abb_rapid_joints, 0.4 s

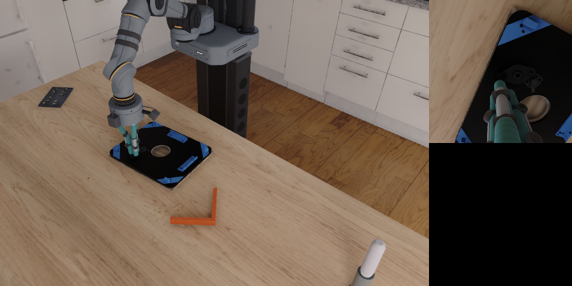R joints -27 5 52 84 -14 52 24, 605 229 826, 0 -1 -100, -28 -96 1, 7. Torso joints 739. Base. Camera 1130 1072 1651, -57 -52 -64, -67 74 0
MoveAbsJ [-27.0,5.5,52.2,83.6,-13.9,51.9,24.3], vmax, fine, tool0;
g_MoveTo 7.0;
Set_torso [738.5];
Set_base [0.0,0.0,0.0];

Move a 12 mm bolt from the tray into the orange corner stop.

MoveAbsJ [-29.1,3.5,56.4,76.1,-14.7,55.4,26.4], vmax, fine, tool0;
g_MoveTo 4.7;
